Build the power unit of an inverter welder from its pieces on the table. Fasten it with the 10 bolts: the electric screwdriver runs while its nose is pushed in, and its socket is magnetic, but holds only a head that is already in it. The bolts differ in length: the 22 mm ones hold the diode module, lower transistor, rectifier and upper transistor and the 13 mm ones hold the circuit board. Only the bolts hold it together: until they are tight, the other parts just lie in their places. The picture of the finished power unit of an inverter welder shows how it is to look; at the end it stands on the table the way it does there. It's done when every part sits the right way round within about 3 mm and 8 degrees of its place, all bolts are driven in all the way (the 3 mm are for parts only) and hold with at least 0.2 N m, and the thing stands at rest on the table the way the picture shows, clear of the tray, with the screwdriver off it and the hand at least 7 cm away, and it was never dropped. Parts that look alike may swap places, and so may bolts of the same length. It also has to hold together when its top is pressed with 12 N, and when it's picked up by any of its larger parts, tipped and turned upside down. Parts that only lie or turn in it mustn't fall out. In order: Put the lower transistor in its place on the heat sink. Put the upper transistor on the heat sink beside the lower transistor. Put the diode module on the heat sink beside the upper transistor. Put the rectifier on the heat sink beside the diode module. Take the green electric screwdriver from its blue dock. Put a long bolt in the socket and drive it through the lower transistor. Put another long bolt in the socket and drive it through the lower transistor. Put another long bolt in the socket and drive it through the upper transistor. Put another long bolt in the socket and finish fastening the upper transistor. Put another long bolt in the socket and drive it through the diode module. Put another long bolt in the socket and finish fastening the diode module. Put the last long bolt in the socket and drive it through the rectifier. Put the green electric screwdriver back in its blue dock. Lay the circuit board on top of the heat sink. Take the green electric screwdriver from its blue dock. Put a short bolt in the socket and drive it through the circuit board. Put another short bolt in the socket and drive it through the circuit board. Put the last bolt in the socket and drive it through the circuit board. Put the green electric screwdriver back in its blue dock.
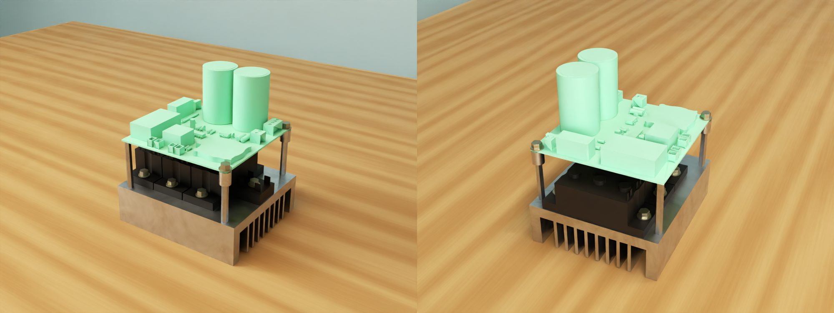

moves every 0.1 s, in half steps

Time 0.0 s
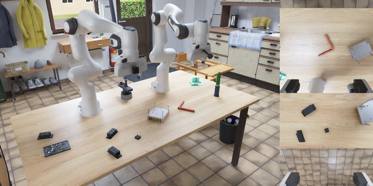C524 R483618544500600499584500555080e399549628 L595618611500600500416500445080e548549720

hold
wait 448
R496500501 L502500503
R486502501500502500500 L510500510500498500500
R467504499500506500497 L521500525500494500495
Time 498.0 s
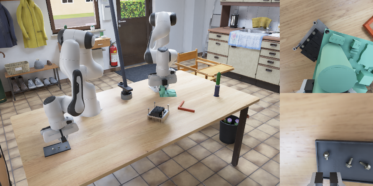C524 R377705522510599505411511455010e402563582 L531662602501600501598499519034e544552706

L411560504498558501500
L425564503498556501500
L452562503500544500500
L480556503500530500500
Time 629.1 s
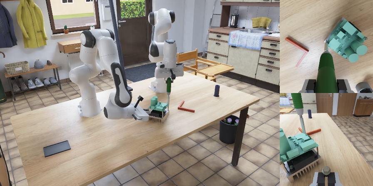C524 R507680563590522539540500408004e432564595 L545649606499600500401499485030e543550716

L499468498
L495442496
L490430490
L477424472
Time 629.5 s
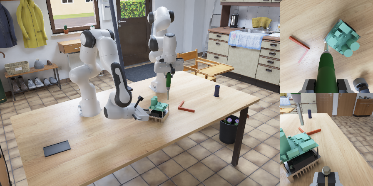C524 R507680563590522539540500408004e432564595 L544638605500600499401500485030e542549720

L462426456
L451432444
L445442436
L439454431
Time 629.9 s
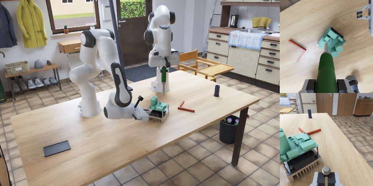C524 R507680563589522539540500408004e432564595 L534624594500600500401500485030e543550712

L436462428
L434472427
L432482426
L430496425
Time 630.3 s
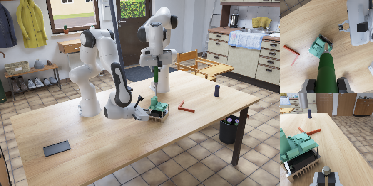C524 R507680563590522539540500408004e431564595 L518617576500600500401500485030e545555695

L434506427
R500500500502500499500 L441522437
L453536447
L475544469
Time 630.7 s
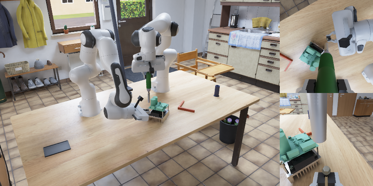C524 R507680563590521539540500408004e432565595 L507623564500600501401500485030e544564679

L490542487
L500530497
L501520502
L501508502
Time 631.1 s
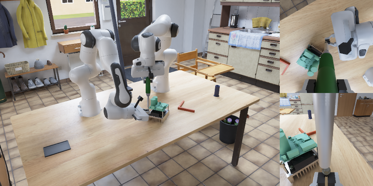C524 R507680563590521539540500408004e432565595 L507630563500600500401500485030e544566677

hold
hold
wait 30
R500496500
R498488501
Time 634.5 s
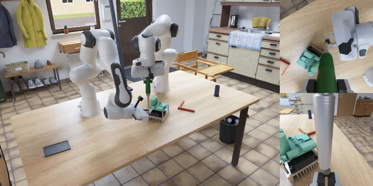C524 R507680563590521539540500408004e431564595 L507630563500600500401500485030e544566677

R497482502
R497484502
R498488501
R500486500
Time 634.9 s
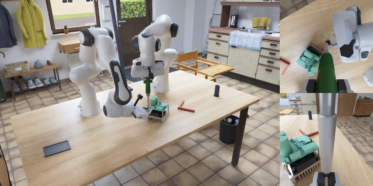C524 R507677564590522539540500408004e429563596 L506630563500600500401500485030e544566677

R500486500
R500486500
R500488500
hold
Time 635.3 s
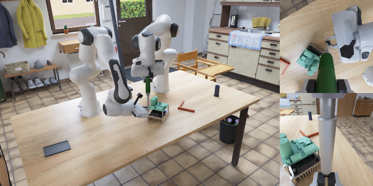C524 R507675564590522539540500408004e428561597 L506629563499600500401499485030e544566677

L500508500499500498500
hold
R502498499
hold
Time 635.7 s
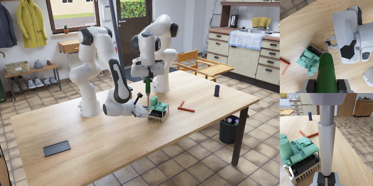C524 R507675564590522539540500408004e428561597 L506629563500600500401500485030e544566677

hold
R500496503
hold
R498498501
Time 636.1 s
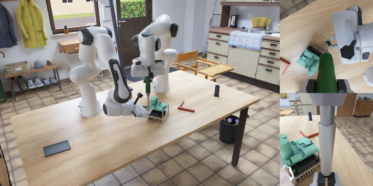C524 R507675564590521539540500408004e428561598 L506629563500600500401500485030e544566677

hold
R499502498
R502504499
R500506500
R500504500
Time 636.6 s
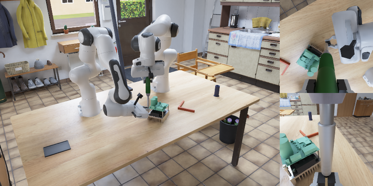C524 R507676563590521539540500408004e428562597 L506629563500600500401500485030e544566677

hold
hold
hold
hold
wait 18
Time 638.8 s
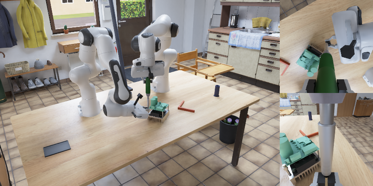C524 R507676563590521539540500408004e429562597 L506630563500600500401500485030e544566677

hold
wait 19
R500502500500500500515
R500502500500500500509
hold
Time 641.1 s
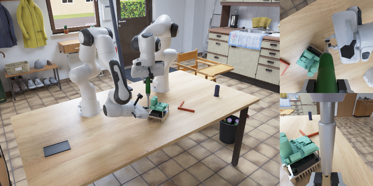C524 R507676563590521539540500408012e429562597 L506630563500600499401500485030e544566677

hold
hold
hold
hold
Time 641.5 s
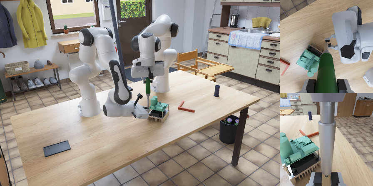C524 R507676563590521539540500408013e429562597 L506630563500600499401500485030e544566677

hold
R496498498
R486498495
R474498489
R466496485
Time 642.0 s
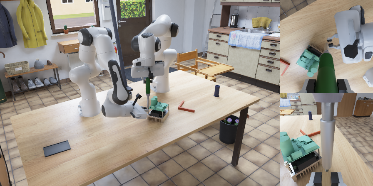C524 R505676563590521539540500408013e428562596 L506630563500600499401500485030e544566677

R457494479 L502498506
R447492475 L505496516
R444492474 L509490533
R448492477 L515484554
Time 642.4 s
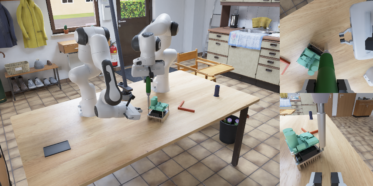C524 R495674558590521539539500408013e423560595 L507630565500600499401500485030e544563681

R457492482 L520478575
R470494487 L523478592
R485498494 L525482598
R494500499 L525484598
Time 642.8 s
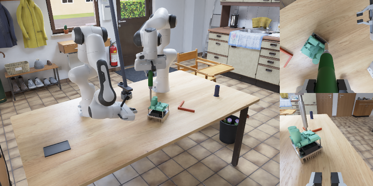C524 R487673555590521539540500408013e420560594 L512625585499600498401499485030e543553700

L524488599
L525494601
L525504601
L524516597
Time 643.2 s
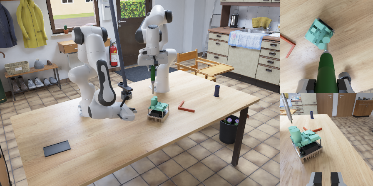C524 R486673555590521539540500408013e420560594 L517625607499600498401499485030e538550724

L518530581
R499500498 L513548555
L510556530
L507554512
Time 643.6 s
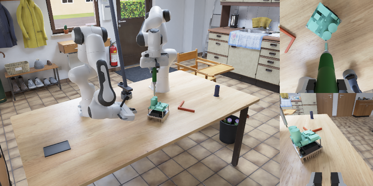C524 R486673554590521539540500408013e420560594 L521634619500600499401500485030e536550734

L502542503
L500530500
L500516500
hold
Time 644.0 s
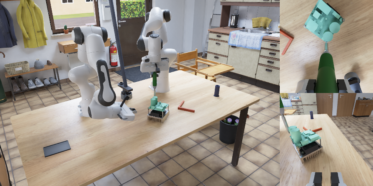C524 R486673554590521539540500408013e420560594 L521642620500600499401500485030e537550732

hold
hold
hold
hold
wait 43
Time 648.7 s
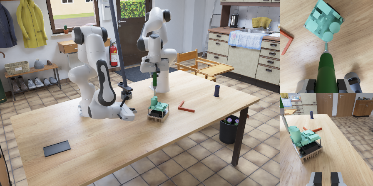C524 R486673554590521539540500408013e420560594 L521642620500600499401500485030e537550732

hold
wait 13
L499502498
L500508497
L500510497
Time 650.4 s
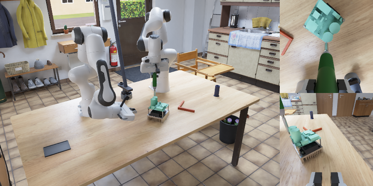C524 R486673554590521539540500408013e420560594 L521642620500600499401500485030e537550731

L500506500
L498504501
L500504500
hold
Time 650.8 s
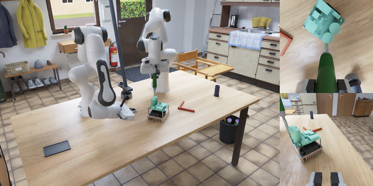C524 R486673554590521539540500408013e420560594 L521644619500600499401500485030e537550730

L500502500
L499504498
L500504500
L500502500
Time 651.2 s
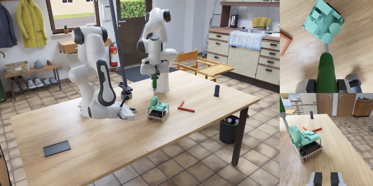C524 R486673554590521539540500408013e420560594 L521645619500600499401500485030e537550730

L500502500
L500504500
L500504500
hold
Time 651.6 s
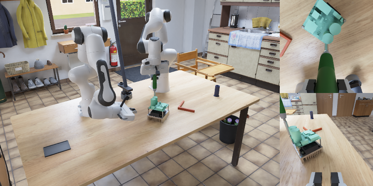C524 R486673554590521539540500408013e420560594 L521646619500600499401500485030e537550729

hold
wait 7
L500502500
L500504500
L500506500
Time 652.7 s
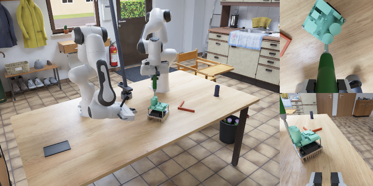C524 R486673554590521539540500408013e420560594 L521647619500600499401500485030e537550729

L500506500
L500508500
hold
L500508500
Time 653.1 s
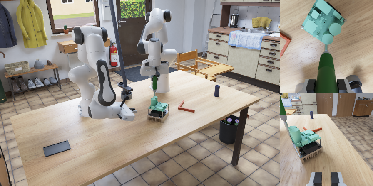C524 R486673554590521539540500408013e420560594 L521648619500600500401500485030e537550728

hold
hold
hold
L501508502
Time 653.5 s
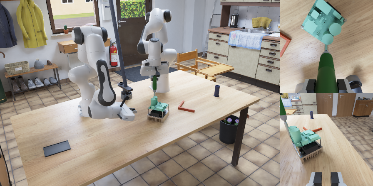C524 R486673554590521539540500408013e420560594 L521648619500600500401500485030e537550728

hold
hold
hold
hold
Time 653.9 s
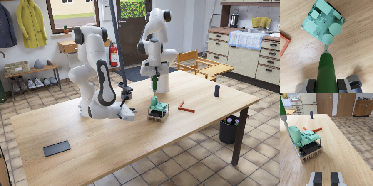C524 R486673554590521539540500408013e420560594 L521648619500600499401499485030e537550728

hold
L500508500
hold
hold
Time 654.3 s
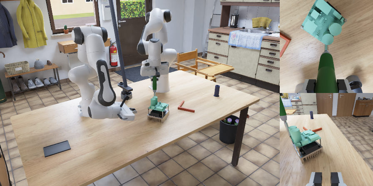C524 R486673554590521539540500408013e420560594 L521649619500600500401500485030e537550728

L501508502
hold
hold
hold
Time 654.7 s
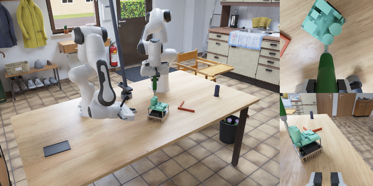C524 R486673554590521539540500408013e420560594 L521649619499600499401499485030e537550728

L500508500
hold
hold
L501508502
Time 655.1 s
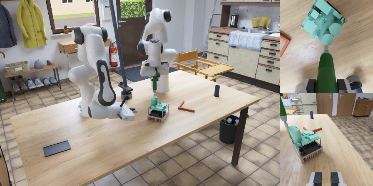C524 R486673554590521539540500408013e420560594 L521649619500600500401500485030e537550728

hold
hold
L500508500
hold
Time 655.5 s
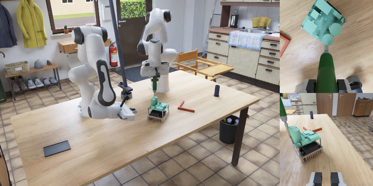C524 R486673554590521539540500408013e420560594 L521649619500600500401499485030e537550727

L501508502
hold
L500508500
L500508500
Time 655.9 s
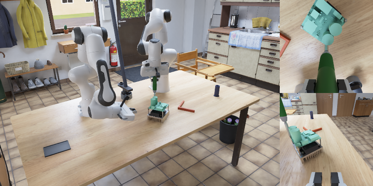C524 R486673554590521539540500408013e420560594 L521649619500600500401499485030e537550727

L501508502
hold
hold
hold
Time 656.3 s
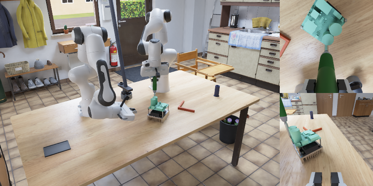C524 R486673554590521539540500408013e420560594 L521649619499600499401499485030e537550727

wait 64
L501502502
L501494502
L501480502
L500466500
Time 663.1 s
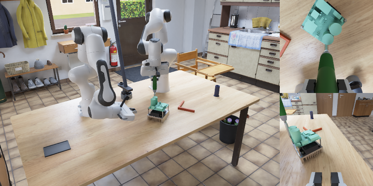C524 R486673554590521539540500408013e420560594 L521648620499600499401499485030e537550729

L500446500
L503438500
L516436501500492500500
L531440502500482500500
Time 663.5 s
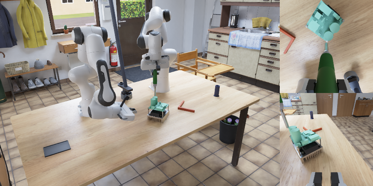C524 R486673554590521539540500408013e420560594 L522636620500600499401500483030e536550735

L560448503500474500500
L586460508500470500500
L601472512501468502500
L604478515500470500500
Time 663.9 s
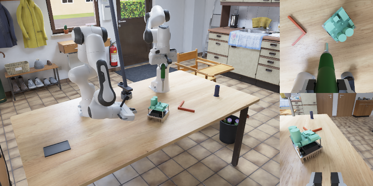C524 R486673554590521539540500408013e420560594 L539627621499600499407499463030e536551740

L604486520502470499500
L605490521502472499500
L608492525502474499500
L607490527499474498500
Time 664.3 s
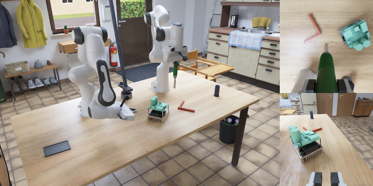C524 R486673554590521539540500408013e420560594 L562625626500600500417499444030e535551742

L607492530499474498500
L607496530502474499500
L605498534502474499500
L602498537500474500500
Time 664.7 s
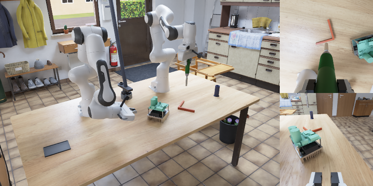C524 R486673554590521539540500408013e420560594 L585624633500600500430500429030e535551741

L600498541499476498500
L599500543500476497500
L596502546500474497500
L596504549500474500500
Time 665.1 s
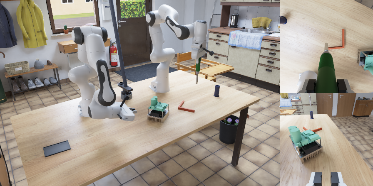C524 R486673554590521539540500408013e420560594 L606624643501600499445500417030e537551739

L597506553500476500500
L594508557500476500500
L590510558500474497500
L587512560500474497500
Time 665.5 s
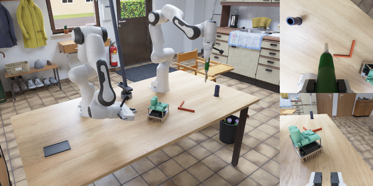C524 R486673554590521539540500408013e420560594 L627626655500600499461500408030e540550736

L585514561500474500500
L588516564500474500500
L586518566502472499500
L583522568500472497500
